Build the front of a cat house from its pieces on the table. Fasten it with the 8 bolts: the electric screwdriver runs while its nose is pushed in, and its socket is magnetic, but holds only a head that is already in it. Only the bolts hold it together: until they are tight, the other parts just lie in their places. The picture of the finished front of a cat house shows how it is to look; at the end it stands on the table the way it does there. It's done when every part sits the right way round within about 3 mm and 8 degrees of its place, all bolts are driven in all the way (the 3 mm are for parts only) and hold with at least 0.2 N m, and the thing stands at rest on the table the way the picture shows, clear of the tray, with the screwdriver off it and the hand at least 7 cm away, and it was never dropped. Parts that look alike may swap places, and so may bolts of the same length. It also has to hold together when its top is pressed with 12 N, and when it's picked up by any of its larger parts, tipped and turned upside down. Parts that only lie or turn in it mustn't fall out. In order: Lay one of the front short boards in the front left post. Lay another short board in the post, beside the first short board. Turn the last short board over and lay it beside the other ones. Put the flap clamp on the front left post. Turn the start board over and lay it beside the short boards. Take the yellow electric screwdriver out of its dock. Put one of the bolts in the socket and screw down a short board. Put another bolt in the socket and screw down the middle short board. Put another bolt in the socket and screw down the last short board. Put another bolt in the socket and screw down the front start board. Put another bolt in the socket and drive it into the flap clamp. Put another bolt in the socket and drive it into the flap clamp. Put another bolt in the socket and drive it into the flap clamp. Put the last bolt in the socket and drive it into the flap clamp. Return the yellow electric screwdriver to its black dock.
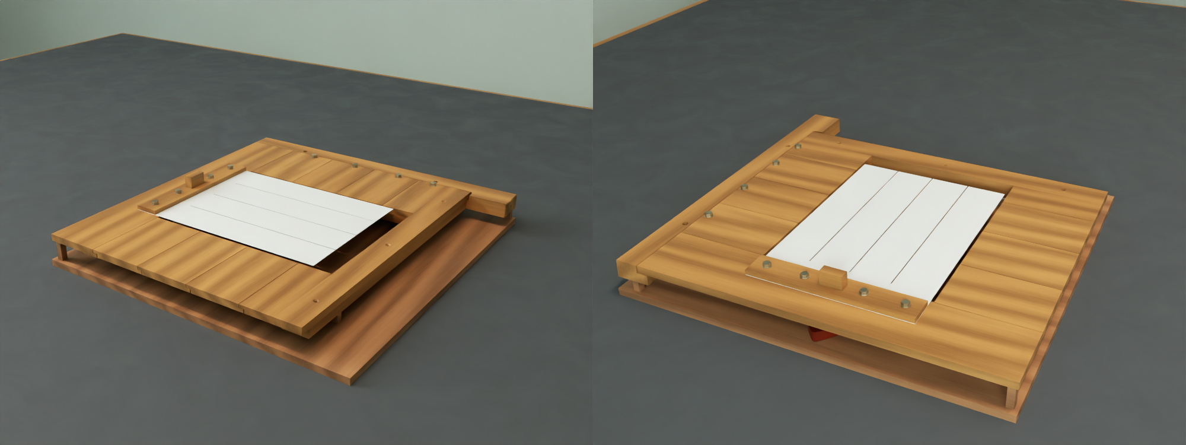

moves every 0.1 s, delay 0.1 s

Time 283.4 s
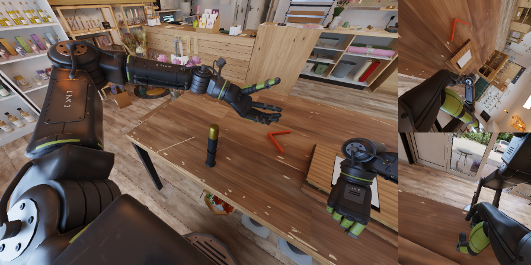C546 R611618273528594479436502423019t517523607i517570608m506544574r490540566l479539559e622549237 L554548332581466451455412487096t515512623i521399626m504394625r488393622l472395602e430528333 E531545

L499495499
L499489499
L499478499
L500469499
L500460498
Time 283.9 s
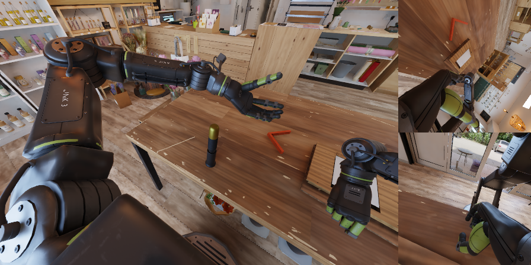C546 R611618273528594479436502423019t517523607i517570608m506544574r490540566l479539559e622549237 L553544332581466451455412487096t515512623i521399626m504394625r488393622l472395602e430526332 E531545

L500455498e502475489
L500456499
L500462499
L499473499
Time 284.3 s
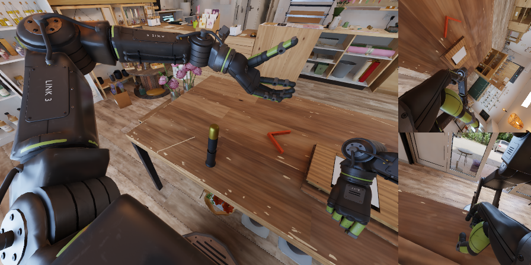C546 R611618273528594479436502423019t517523607i517570608m506544574r490540566l479539559e622549237 L554526332581466451455411487096t515512623i521399626m504394625r488393622l472395602e430516327 E531545

L499483499
L500492499
hold
hold
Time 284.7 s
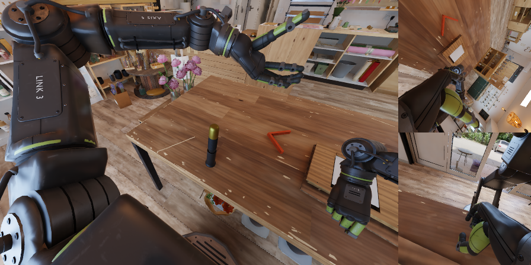C546 R611618273528594479436502423019t517523607i517570608m506544574r490540566l479539559e622549237 L554518332581466451455411487096t515512623i521399626m504394625r488393622l472395602e431512326 E531545

L499499499
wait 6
L499498499499500500500
L497497498497500501500
L495494497494499502500
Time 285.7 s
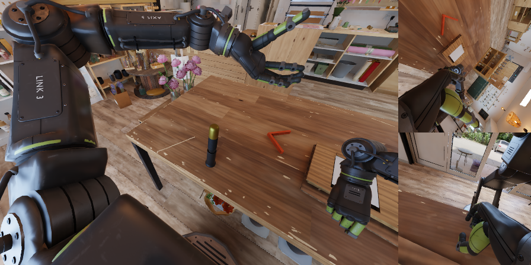C546 R611618273528594479436502423019t517523607i517570608m506544574r490540566l479539559e622549237 L554518332581466452455411488096t515512623i521399626m504394625r488393622l472395602e431512326 E531545

L493492496489499504500
L491490494486499505500e495490491
L490488493484498506500e493493492
L489487492483498506500
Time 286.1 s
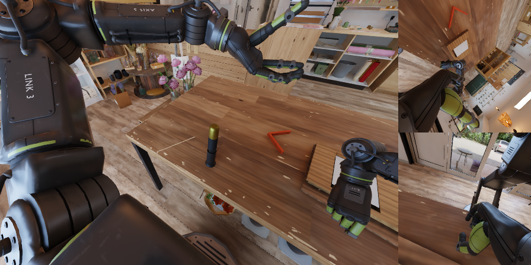C546 R611618273528594479436502423019t517523607i517570608m506544574r490540566l479539559e622549237 L551515331584463459461408503096t515512623i521399626m504394625r488393622l472395602e429510323 E531545

L489487493482498506500e491501497
L489488494482499506500
L489490495482499506500e492504499
L490493495483498507500
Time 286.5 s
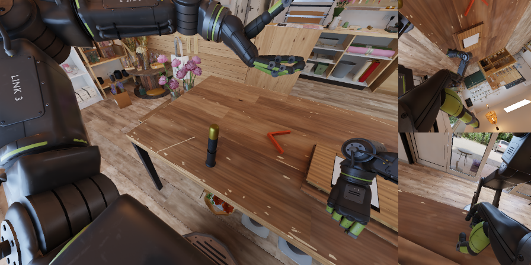C546 R611618273528594479436502423019t517523607i517570608m506544574r490540566l479539559e622549237 L546510329588462472469409527096t515512623i521399626m504394625r488393622l472395602e425509321 E531545

L491496496483498507500e494504499
L491497496483499506500e494507501
L491498497483499507500
L491498497483498507500e495504500
